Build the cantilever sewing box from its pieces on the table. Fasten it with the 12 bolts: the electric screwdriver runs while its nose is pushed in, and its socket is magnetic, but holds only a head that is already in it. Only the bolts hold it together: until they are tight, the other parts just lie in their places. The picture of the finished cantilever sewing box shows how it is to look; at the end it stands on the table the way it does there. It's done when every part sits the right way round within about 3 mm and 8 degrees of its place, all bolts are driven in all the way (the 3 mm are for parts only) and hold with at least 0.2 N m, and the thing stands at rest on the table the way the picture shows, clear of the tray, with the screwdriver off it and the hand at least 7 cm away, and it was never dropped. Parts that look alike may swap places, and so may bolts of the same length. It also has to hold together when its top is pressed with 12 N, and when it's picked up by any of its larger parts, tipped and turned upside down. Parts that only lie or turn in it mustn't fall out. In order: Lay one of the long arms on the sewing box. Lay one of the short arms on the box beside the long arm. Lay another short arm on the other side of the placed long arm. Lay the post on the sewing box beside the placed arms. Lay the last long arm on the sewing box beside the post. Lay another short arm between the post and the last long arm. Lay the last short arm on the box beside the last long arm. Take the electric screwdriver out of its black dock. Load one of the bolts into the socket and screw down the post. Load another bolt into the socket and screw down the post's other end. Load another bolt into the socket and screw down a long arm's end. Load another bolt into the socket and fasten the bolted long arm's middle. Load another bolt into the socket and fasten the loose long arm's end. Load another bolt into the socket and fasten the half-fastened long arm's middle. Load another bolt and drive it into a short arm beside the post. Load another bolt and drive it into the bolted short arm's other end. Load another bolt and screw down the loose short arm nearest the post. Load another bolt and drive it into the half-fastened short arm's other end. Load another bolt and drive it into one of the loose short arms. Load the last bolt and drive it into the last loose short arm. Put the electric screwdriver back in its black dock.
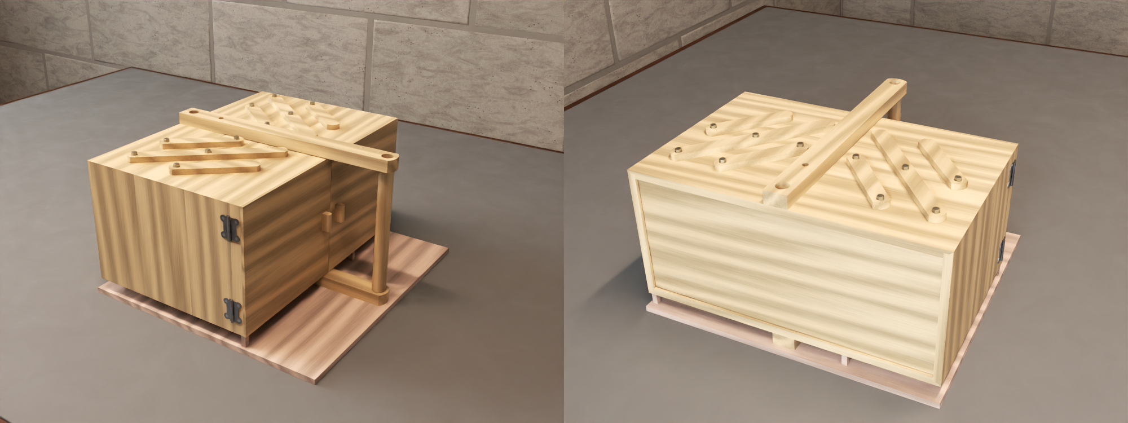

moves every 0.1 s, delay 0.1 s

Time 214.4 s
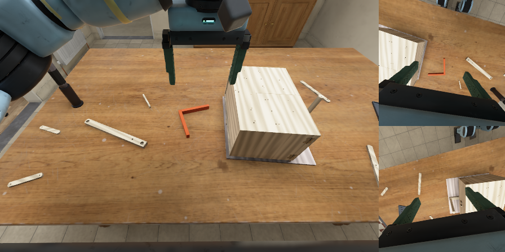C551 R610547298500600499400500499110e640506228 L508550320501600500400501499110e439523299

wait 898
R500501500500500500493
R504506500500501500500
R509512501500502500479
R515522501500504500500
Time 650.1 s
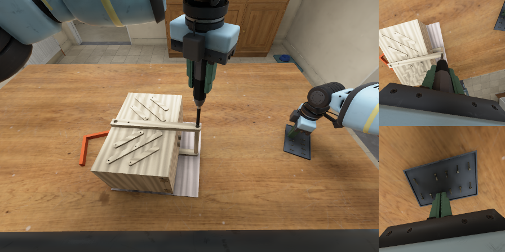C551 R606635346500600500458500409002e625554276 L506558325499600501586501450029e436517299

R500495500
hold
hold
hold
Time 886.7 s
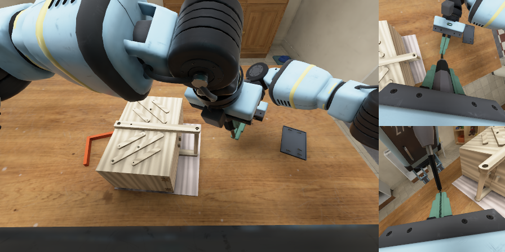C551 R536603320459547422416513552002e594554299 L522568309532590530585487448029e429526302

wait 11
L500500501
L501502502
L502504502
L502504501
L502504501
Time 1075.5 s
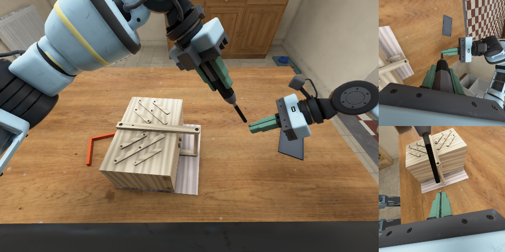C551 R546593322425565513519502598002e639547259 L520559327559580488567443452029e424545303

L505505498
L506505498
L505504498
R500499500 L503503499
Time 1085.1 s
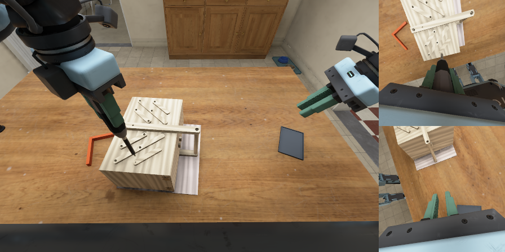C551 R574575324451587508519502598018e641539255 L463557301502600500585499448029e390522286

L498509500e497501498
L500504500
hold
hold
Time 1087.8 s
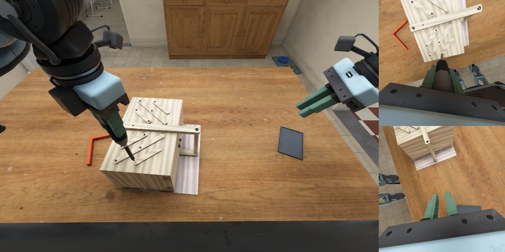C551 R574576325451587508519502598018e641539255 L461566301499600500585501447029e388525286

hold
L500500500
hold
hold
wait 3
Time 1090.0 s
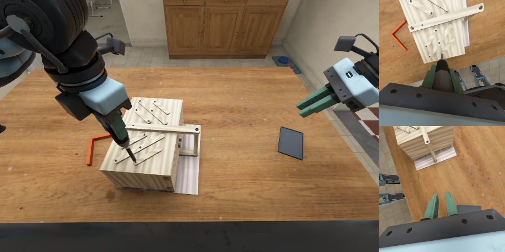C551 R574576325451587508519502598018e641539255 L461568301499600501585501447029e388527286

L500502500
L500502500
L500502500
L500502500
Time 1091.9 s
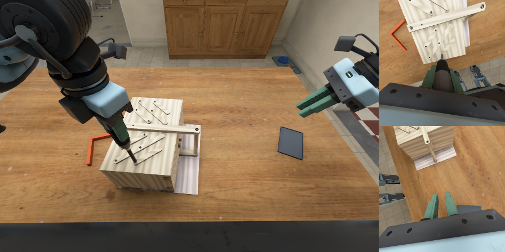C551 R574576325451587508519501598018e641539255 L461570301499600501585501447029e388528286

hold
hold
hold
hold
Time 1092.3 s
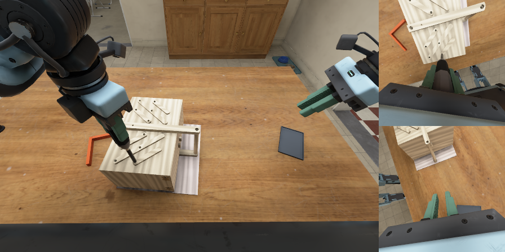C551 R574575324451587509519501598018e641539255 L461569301499600501585501447029e389537289

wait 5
L500502500
L500503500
L500504500
L500505500
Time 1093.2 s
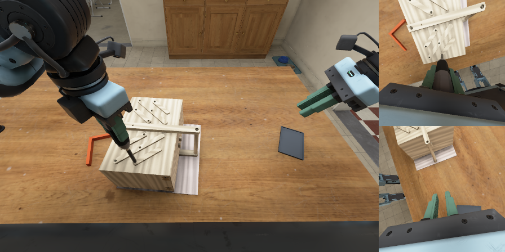C551 R574575324451587508519501598018e641539255 L461569301499600501585501447029e389537289

hold
L500504500
L500504500
L500505500
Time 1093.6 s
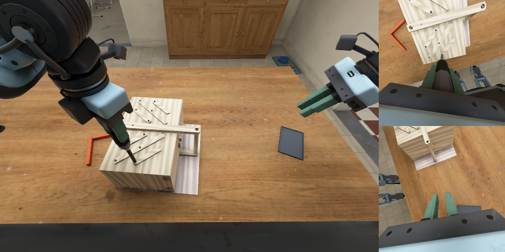C551 R574575324451587508519501598018e641539255 L461570301499600501585501448029e389537289

hold
hold
L500505500
hold
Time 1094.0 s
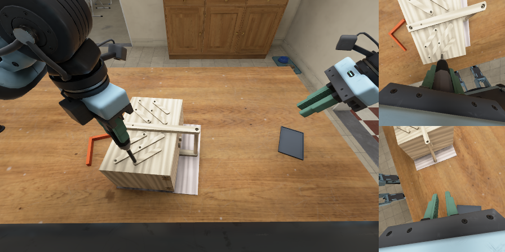C551 R574575324451587508519501598018e641539255 L461570301499600501585501448029e389537289

hold
L500505500
hold
L500505500
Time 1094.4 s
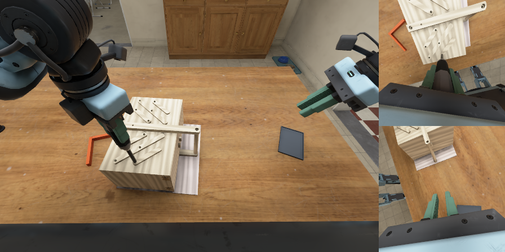C551 R574575324451587508519501598018e641539255 L461571301499600501585501448029e389537289

hold
L500505500
hold
L500505500
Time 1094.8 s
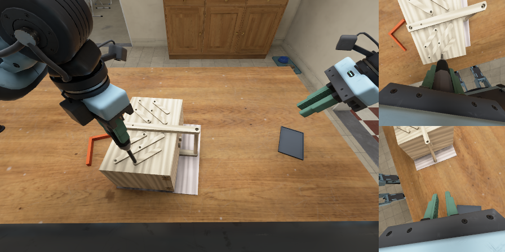C551 R574575324451587508519501598018e641539255 L461571301499600501585501448029e389537289

hold
L500505500
hold
hold
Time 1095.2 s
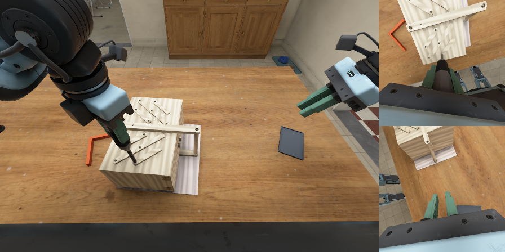C551 R574575324451587508519501598018e641539255 L461571301499600501585501448029e389537289

L500505500
hold
hold
L500505501
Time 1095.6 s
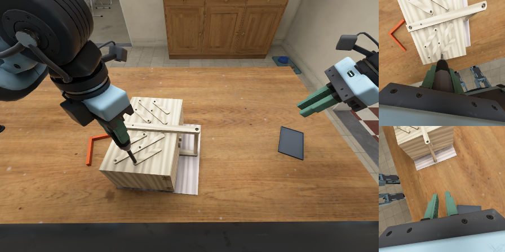C551 R574575324451587508519501598018e641539255 L461571301499600501585501448029e389538289

hold
L500505500
hold
L500505500
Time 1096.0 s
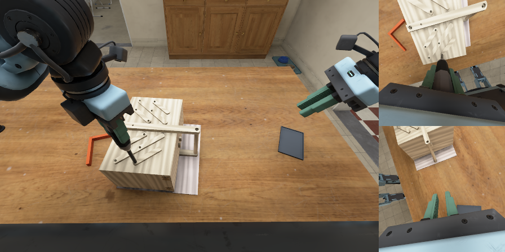C551 R574575324451587508519501598018e641539255 L461571301499600500585501448029e389538289

hold
hold
L500505500
hold
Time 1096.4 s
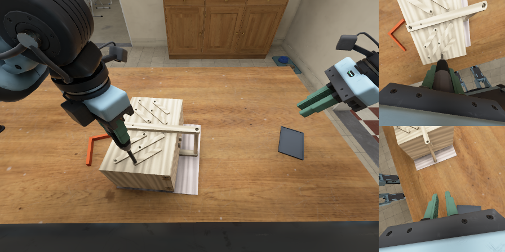C551 R574575324451587508519501598018e641539255 L461571301499600501585501448029e389538289

L500505500
hold
hold
hold
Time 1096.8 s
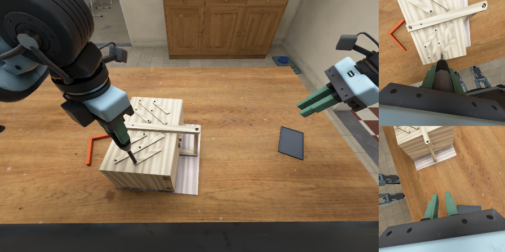C551 R574575324451587508519501598018e641539255 L461571301499600501586501448029e389538289

hold
hold
hold
Le514546509
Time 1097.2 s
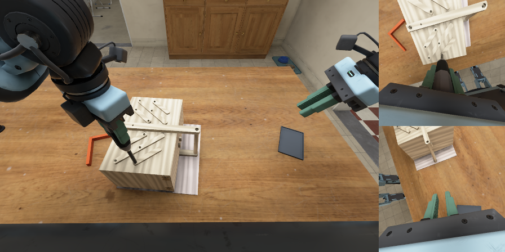C551 R574575324451587508519501598018e641539255 L461571301499600501585501448029e389538289

hold
L499506501
hold
hold
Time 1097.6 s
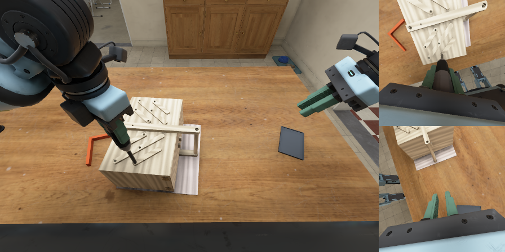C551 R574575324451587508519501598018e641538255 L461571301499600500585501447029e393549291

hold
hold
hold
hold
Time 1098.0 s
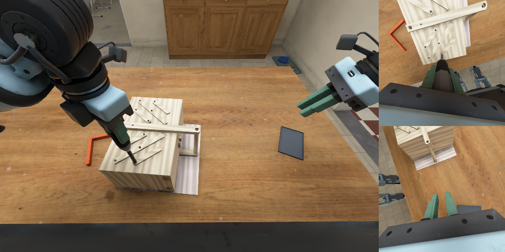C551 R574575324451587508519501598018e641538255 L461571301499600501585501447029e393549291

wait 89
L500502500
L500492500e499486500
L500481500e498473500
L500474500e498468498
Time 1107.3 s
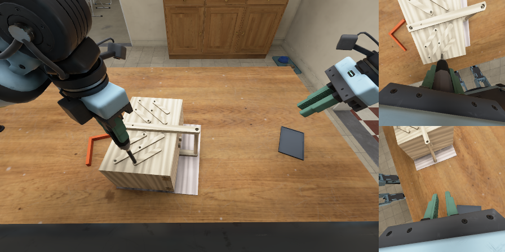C551 R574575324451587508519502598018e641538254 L461569301499600500585501447029e393546291

L500469500e499466497
L501464501e500460495
L501467501e501464495
L501478501
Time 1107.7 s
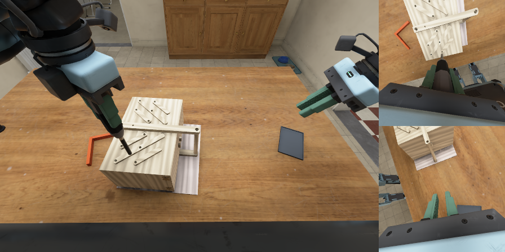C551 R574575324451587508519501598018e641539255 L462556301499600501585501448029e392533290

hold
hold
hold
hold
hold
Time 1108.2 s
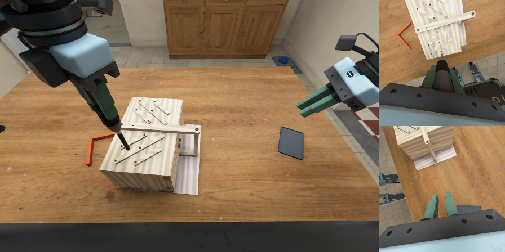C551 R574575324451587508519501598018e641539255 L462553301499600501585501447029e392527289

B501503500
B504508500
B506513500
B508517500
B510521500
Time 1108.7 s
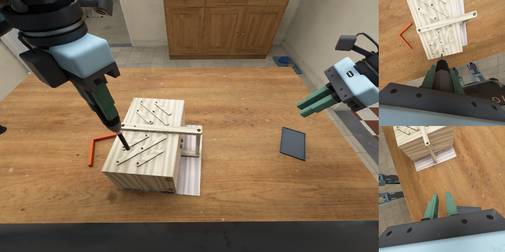C551 R574575324450586509519501598018e641539255 L462553301499600501585501447029e392527289

B513525500
B514529500
B515532500
B516534500
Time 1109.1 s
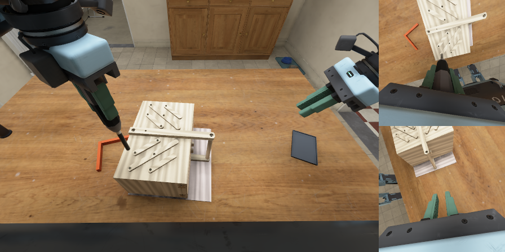C551 R574575324450586509519501598018e639539256 L462553301499600501585501447029e390527290

B517535500
B518536500
B519538500
B518538500
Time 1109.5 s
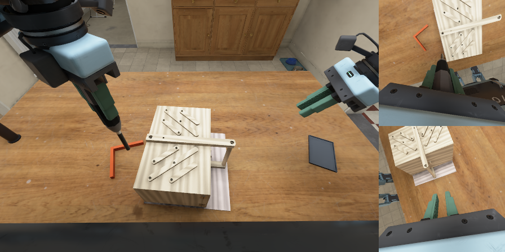C551 R574575324451587508519501598018e641539255 L462553301499600501585501447029e392527289

B518537500
B517536500
B516533500
B515531500
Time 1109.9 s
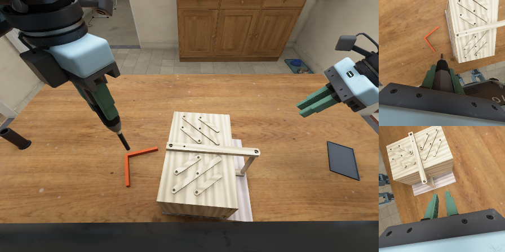C551 R574575324451587508519501598018e641539255 L462553301499600501585501447029e392527289

B514528500
B512525499
B510521500
B508517500
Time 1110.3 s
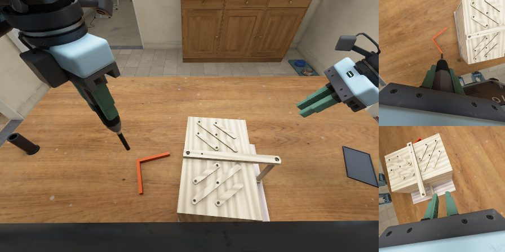C551 R574575324451587508519502598018e642539254 L462553301499600500585501447029e393527289

B506513500
B504508500
hold
hold
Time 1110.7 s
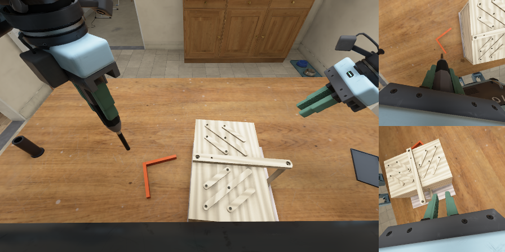C551 R574575324451587508519502598018e642539254 L462553301499600500585501447029e393527289

hold
hold
hold
hold
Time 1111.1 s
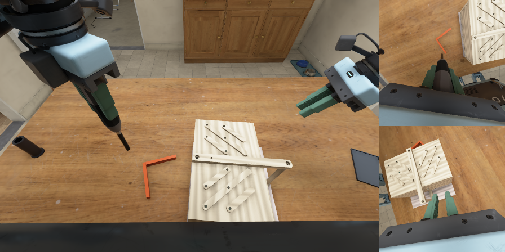C551 R574575324451587508519501598018e641539255 L462553301499600501585501447029e392527289

hold
hold
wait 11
L499499500
L494500501e493497495
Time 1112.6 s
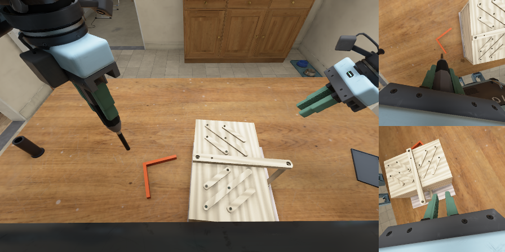C551 R574575324451587508519502598018e641539255 L462553301499600501585501447029e392527289

L486502503e486493488
L475503506e476491479
Re500498500 L465503508e470489472
L458507509e468492467
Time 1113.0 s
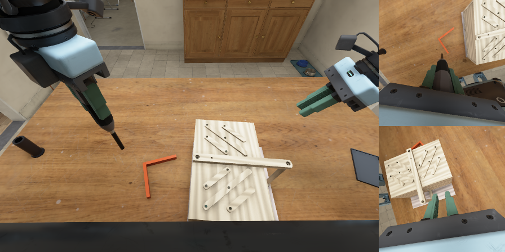C551 R574576325450586509519501598018e641539255 L456554303499600501585501447029e386526285

L455505511e470496467
Re500500500 L454501513
L453508512e477512475
L455508512
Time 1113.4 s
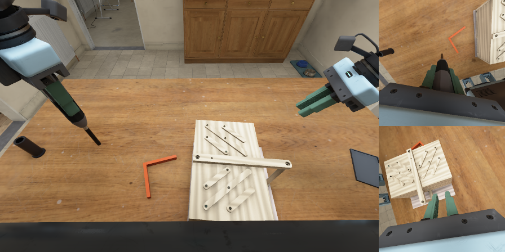C551 R574576325451587509519501598018e641538255 L437557308500600501585500447029e374524271

L456505512
L455509511
L454506512
L454506511
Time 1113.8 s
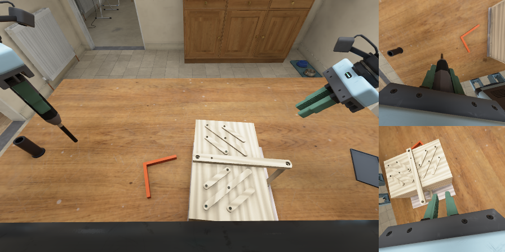C551 R574576325451587508519502598018e641538255 L417561313500600500585500447029e366530261

L454506511
L454506511
L453506512
L453506513e496501491
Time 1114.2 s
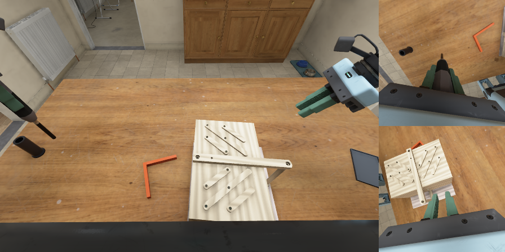C551 R574576325451587508519501598018e641538255 L397564317500600500585500447029e362534254

Re500503501 L454506513
L454506513e499501498
L454508513
L454504513
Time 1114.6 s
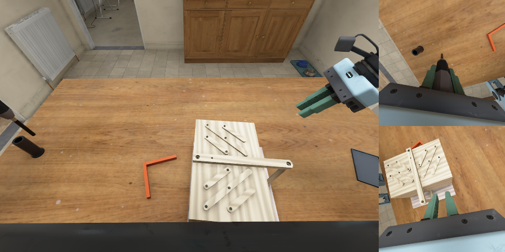C551 R574576324451587508519502598018e641538255 L377567322500600500585500447029e361535251

L454507513
L454504513
L455505513
L462508511
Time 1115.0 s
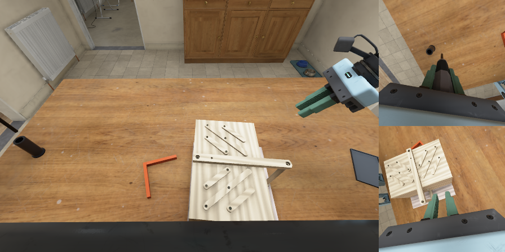C551 R574576325451587508519502598018e641538255 L356570328500600500585500447029e362535254

L471512509
L482516506
L492519503
L498516501
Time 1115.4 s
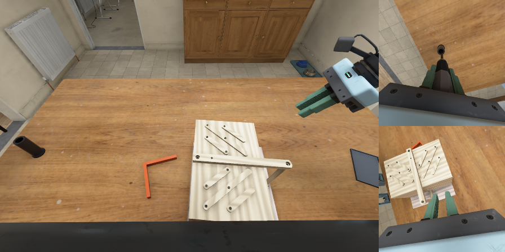C551 R574576325451587508519501598018e641538255 L343576331500600500585500447029e364536259

L501511500500499500500
L501505500
hold
hold
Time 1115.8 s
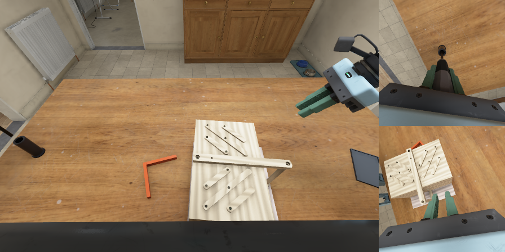C551 R574576325451587508519501598018e641538255 L342581331499600500585501448029e364538259

hold
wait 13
L501501500
L501505500
L500511499
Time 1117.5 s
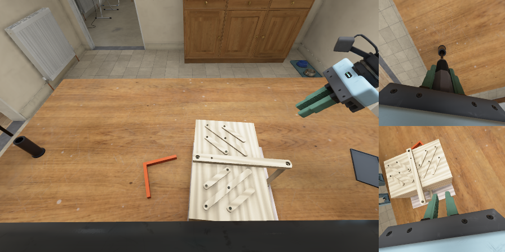C551 R574576325451587508519502598018e641538255 L342582331499600500586501448029e364538259

L501517500
L501523501
L500529502e499505500
L500531502
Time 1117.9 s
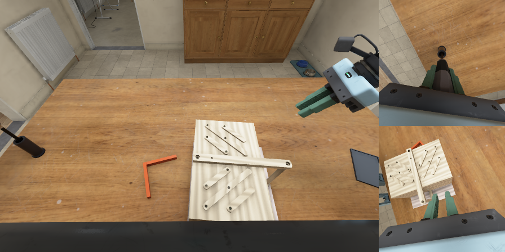C551 R574576325451587508519502598018e641538255 L343589332500600500586500448029e363541258

L501530500
L501527499
L500526498
L500520499
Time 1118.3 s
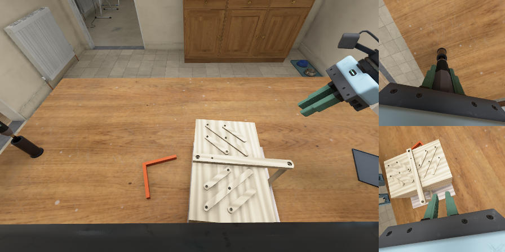C551 R574574324451587508519501598018e641538254 L343601331499600500585501448029e363542257

L501513500
L501508500
L500505500
L500503499
